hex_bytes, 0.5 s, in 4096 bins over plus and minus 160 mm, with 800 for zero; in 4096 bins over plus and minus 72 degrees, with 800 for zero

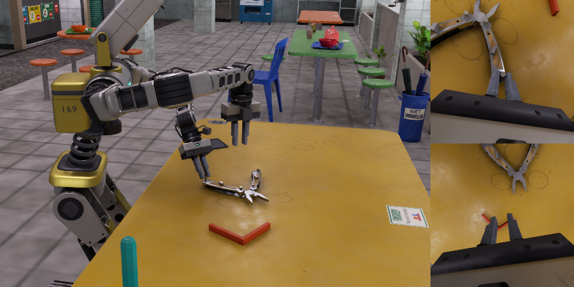R 82 505 1432, 0 100 0, 91 0 42, 22. L -29 696 1614, 34 79 -51, -83 0 -56, 13. Base. Camera 747, 0 34 94, 100 -1 0

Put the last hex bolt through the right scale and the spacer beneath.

800800800800800800CC57EB800821800800800FFF800800800
